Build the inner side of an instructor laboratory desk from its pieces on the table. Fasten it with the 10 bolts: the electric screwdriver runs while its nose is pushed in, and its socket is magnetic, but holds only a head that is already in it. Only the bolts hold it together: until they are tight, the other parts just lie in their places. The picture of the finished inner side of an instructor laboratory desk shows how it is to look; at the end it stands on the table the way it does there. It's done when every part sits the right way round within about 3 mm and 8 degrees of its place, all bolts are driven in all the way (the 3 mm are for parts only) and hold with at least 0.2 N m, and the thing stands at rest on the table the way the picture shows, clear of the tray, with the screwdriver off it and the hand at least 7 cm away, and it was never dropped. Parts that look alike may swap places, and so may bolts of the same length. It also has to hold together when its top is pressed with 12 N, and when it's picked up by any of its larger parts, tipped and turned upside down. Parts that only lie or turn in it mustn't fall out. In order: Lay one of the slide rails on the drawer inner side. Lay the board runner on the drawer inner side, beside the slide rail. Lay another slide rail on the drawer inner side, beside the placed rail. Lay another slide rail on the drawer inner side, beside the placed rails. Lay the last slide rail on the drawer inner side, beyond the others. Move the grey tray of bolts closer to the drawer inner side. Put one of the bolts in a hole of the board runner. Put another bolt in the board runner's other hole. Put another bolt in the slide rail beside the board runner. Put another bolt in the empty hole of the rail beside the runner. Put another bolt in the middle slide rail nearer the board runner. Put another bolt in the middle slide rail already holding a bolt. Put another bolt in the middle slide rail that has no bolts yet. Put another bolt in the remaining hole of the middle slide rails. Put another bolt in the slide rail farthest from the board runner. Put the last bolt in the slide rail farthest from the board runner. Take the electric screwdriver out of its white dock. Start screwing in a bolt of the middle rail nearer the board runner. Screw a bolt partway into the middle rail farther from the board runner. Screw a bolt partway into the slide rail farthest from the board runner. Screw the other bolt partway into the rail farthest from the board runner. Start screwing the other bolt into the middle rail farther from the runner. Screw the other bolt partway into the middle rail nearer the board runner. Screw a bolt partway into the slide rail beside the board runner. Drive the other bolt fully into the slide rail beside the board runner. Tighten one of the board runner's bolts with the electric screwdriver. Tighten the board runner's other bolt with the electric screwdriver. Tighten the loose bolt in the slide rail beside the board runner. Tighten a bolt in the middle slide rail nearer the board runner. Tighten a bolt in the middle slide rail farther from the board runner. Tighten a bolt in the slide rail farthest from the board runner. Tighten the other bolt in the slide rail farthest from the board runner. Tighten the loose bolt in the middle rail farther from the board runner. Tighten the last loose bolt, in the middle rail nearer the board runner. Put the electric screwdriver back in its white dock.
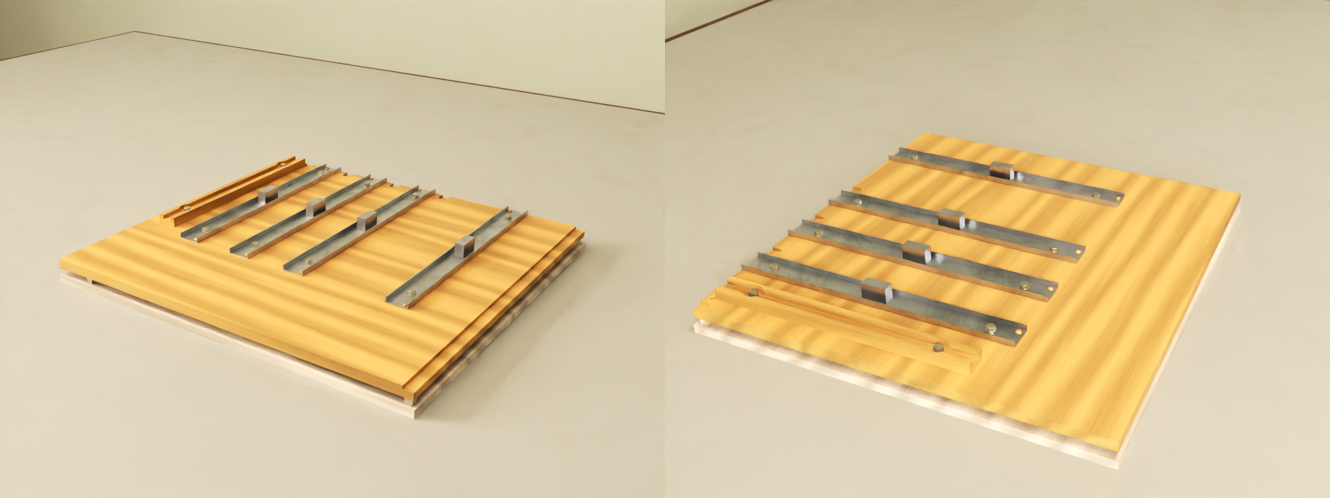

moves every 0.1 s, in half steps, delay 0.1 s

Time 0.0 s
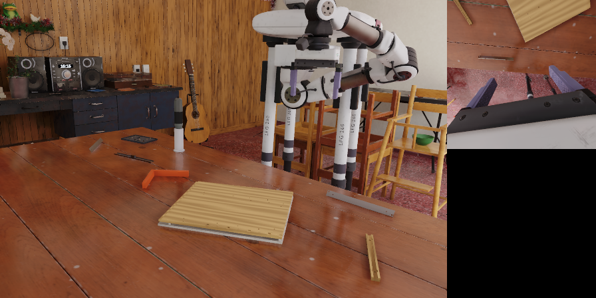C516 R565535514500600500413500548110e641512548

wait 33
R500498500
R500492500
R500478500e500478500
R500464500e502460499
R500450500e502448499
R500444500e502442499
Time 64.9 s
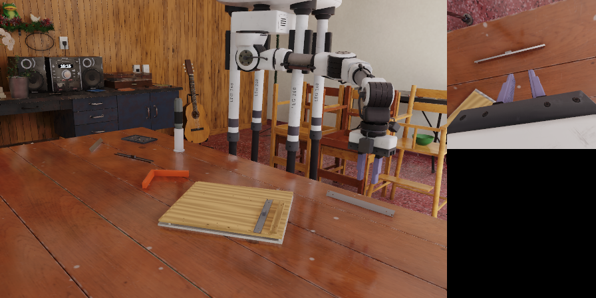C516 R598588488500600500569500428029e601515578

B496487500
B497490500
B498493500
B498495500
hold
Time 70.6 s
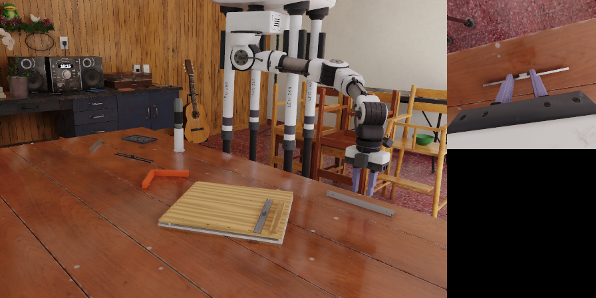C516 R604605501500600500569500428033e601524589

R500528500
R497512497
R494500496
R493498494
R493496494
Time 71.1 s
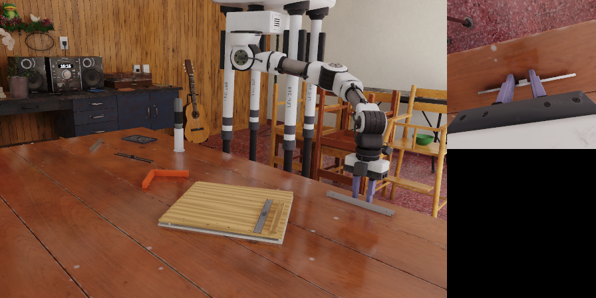C516 R603609501500600500569500428031e600526588

R493494492
R493494492
R493494492
R492496490
R489496489
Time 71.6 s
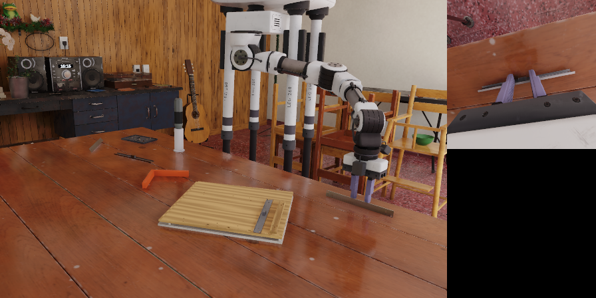C516 R601607499500600500569500428031e599526586

R487498488
R486500486
R485500484
R485500484
R487500488
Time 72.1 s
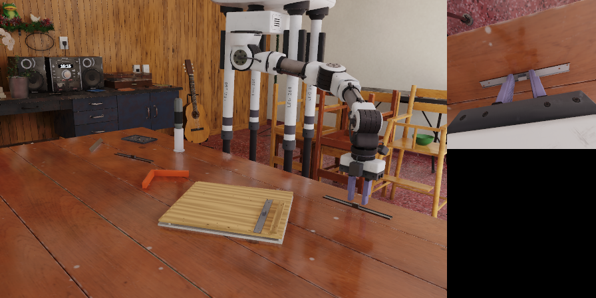C516 R598607495500600500569500428031e596526583

hold
hold
hold
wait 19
R500504500500500500497
R502512499
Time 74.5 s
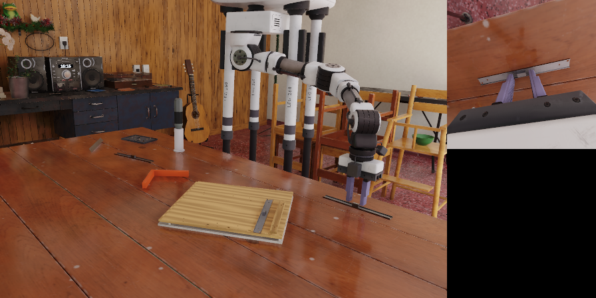C516 R597607494500600500569500428031e596526582

R502516499500500500504
R500510500500500500504
R500502500500500500504
R500498500500500500504e502492499
R500500500500500500504
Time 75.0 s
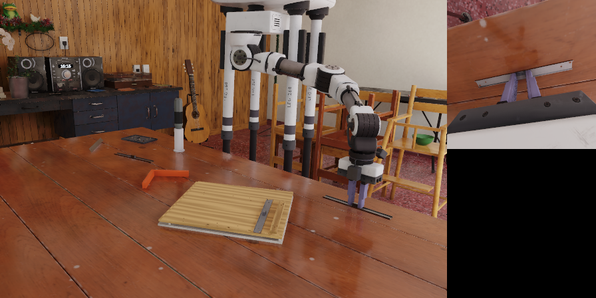C516 R597609494500600500569500428017e595527582

R500500500500500500504
hold
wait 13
R500494500
R498474501
R496452500500506500500
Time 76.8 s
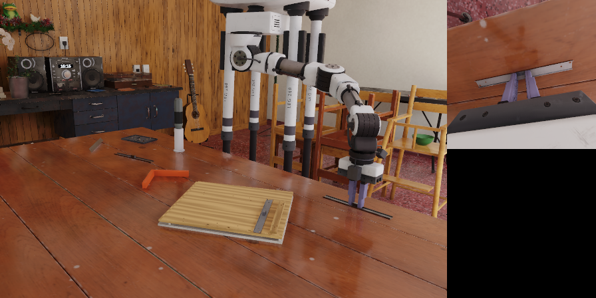C516 R597609494500600500569500428017e596527582

R483436496500524500500
R471436492500544500500e503462497
R460454490500558500500
R455478489500566500500
R453494488502568499500
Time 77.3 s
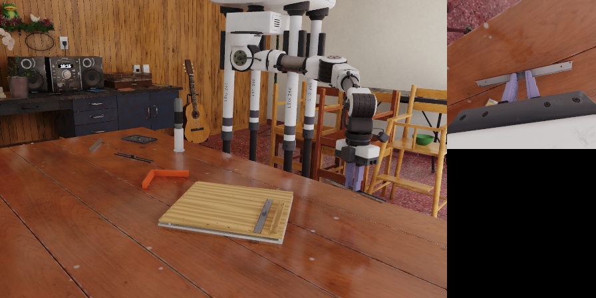C516 R590595493500600500542500409017e597519581

R455496487502568499500e487494482
R453496488500568500500
R455496487498568501500
R452498486501570502500e487498483
R452498486500570500500
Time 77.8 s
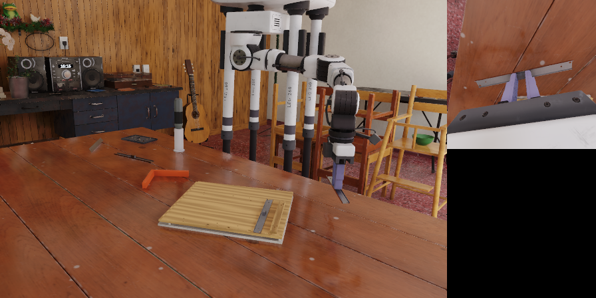C516 R578594490500600500481500402017e593518577

R453498488500568500500
R453494488500568500500e482496481
R455498487500568500500
R454496486500568500500
R453500488500568500500e481500479
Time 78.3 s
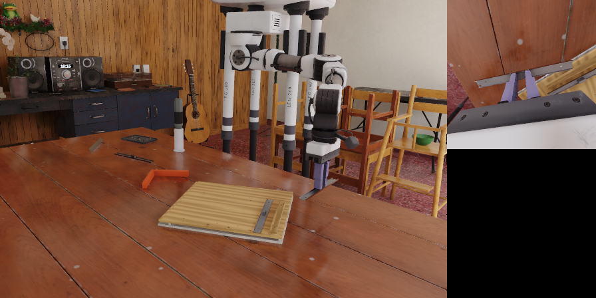C516 R566593487500600500427500432017e589518572

R452496486500570500500
R455498487500570500500
R453500488500568500500
R455498487500568500500e479496478
R452496486500570500500
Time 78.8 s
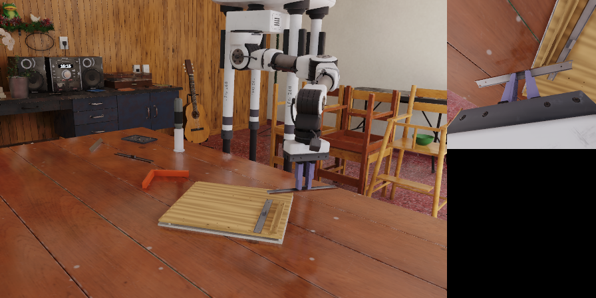C516 R553593484500600500401500488017e583518567

R455496487500570500500
R455496487500568500500e475498480
R456498487500568500500
R455498487500568500500
R453498488500570500500e475498480
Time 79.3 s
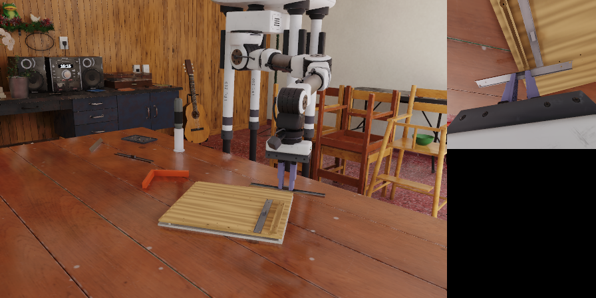C516 R541592480500600500413500549017e576518561

R453496488498570501500
R453496488500568500500
R455494487500568500500e469496480
R454498486500568500500
R454498486498568501500
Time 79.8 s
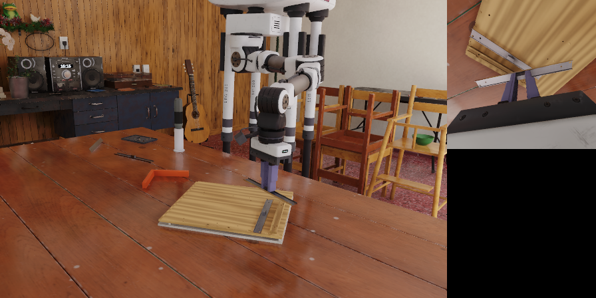C516 R529591477500600500458500591017e569518556

R455502487500568500500
R457502489500566500500e468498482
R460506490500558500500
R467514491498548501500
R479526495500532500500
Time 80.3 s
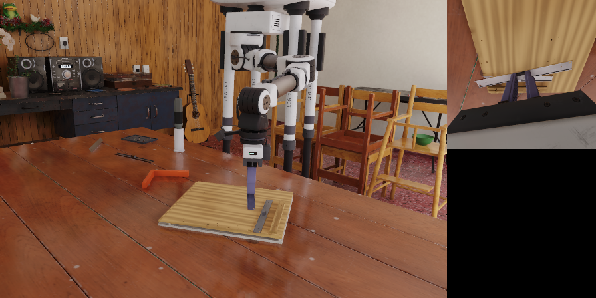C516 R518592474500600500514500599017e560519552

R488532496500518500500
R496520500500508500500
R498508501
hold
hold
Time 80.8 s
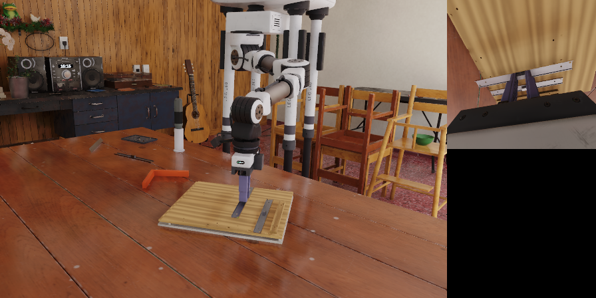C516 R515597474500600500526500596017e559522552

hold
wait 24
R502504499
R503514497500502500500
R504526494
R503528497
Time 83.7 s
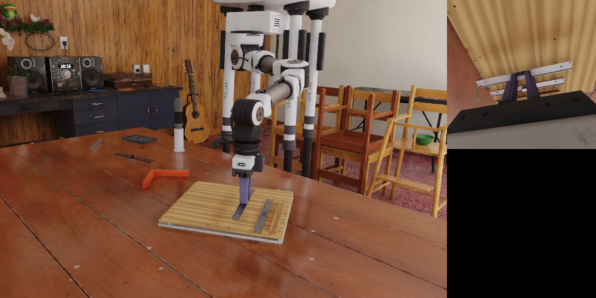C516 R516600473500600500527500596017e558523552

R502524499
R500516500
R500508500
R500504500
R500504500
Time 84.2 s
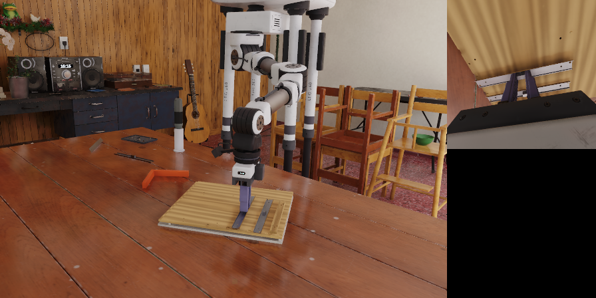C516 R516604473500600500527500596017e557526552

R500504500
R500504500
R500504500
R500504500
hold
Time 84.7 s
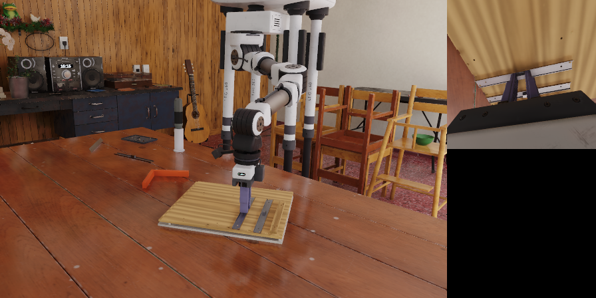C516 R516605473500600500527500596017e557526552

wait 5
R499504498500500500514
R499504498500500500511
hold
R500502500
hold
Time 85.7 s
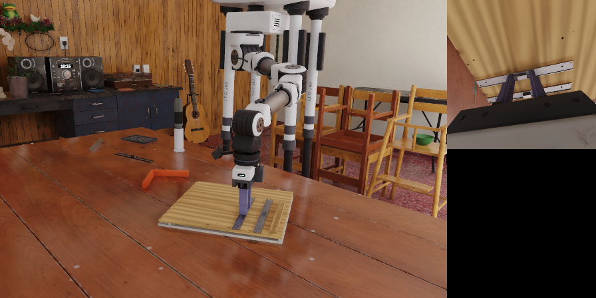C516 R516605473500600500527500596031e556526552

hold
hold
hold
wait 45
R500500500e499492498
R499484503
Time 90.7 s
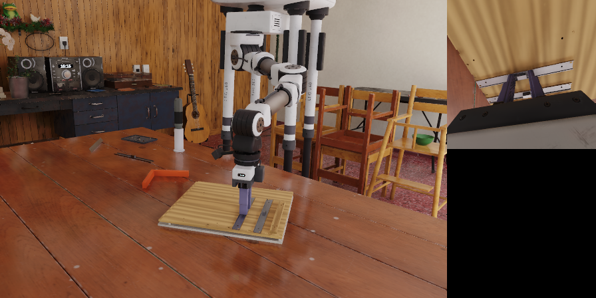C516 R516605473500600500527500596028e557526551

R496462506
R481446524500494500500
R461448549500486500500
R445462570500480500500e533472513
R439480581500478500500
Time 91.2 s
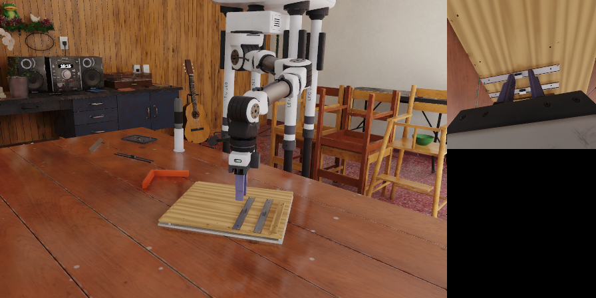C516 R511595480500600499521501598028e563519554

R437492586502476499500
R433498588503476501500e513494506
R432496586501476502500
R435494587500476500500
R432494586502476499500e492496497
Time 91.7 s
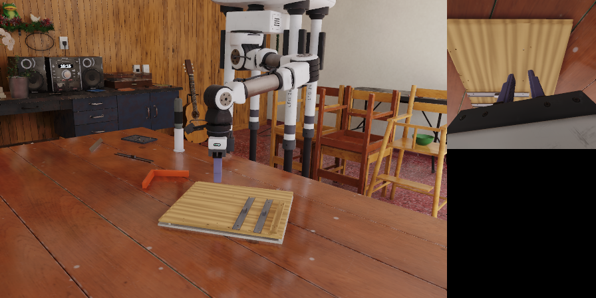C516 R494593503500600499499501600028e567518555

R431496584503476501500
R431498584503476501500e480500488
R432498586502476499500
R433496588500476500500
R434492585500476500500e466502485
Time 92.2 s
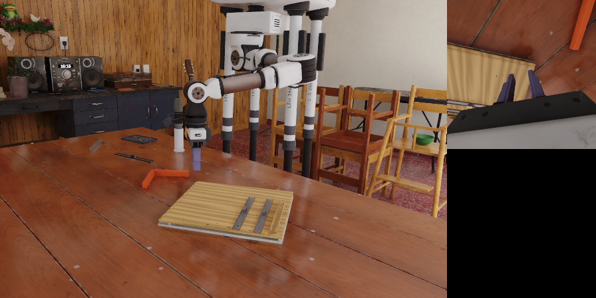C516 R479592523500600500480500598028e563518553

R435496587501476502500
R434498585500478500504
R434500585502478499500e445510480
R434496585502476499500
R437496586501476502500
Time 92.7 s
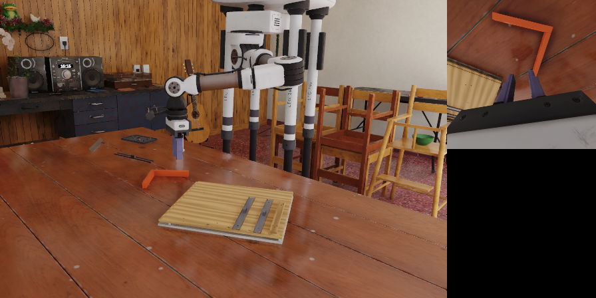C516 R460591548500600500458501591031e548520548

R435496587501476502497e432512483
R434496585500476500500
R433496583500476500500
R434496585500476500507e414514492
R434496585500476500500
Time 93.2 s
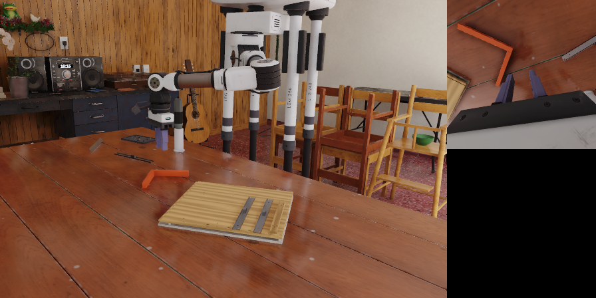C516 R444589571500600499439501579029e527524545

R435496587501476502500
R435498587503476501500e405512509
R436496584502476499500
R436496584500478500500
R442496578501480502500
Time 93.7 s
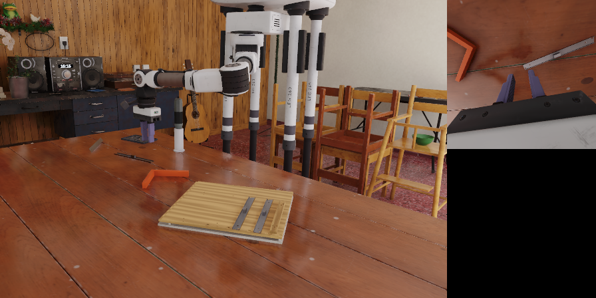C516 R427588594501600500423501564029e502527548

R448498567501482502500
R458498552500484500500e438502522
R467498543500488500500
R480498527
R492500512
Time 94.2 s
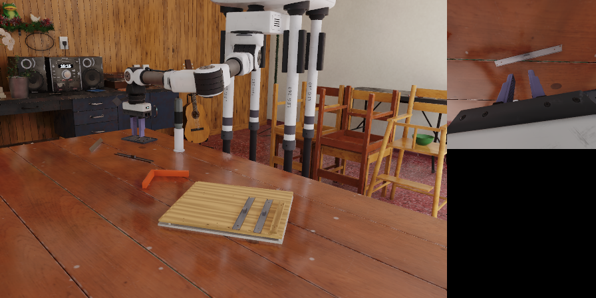C516 R416588608500600500415501553029e488528553

hold
R500500500500498500500
hold
hold
hold
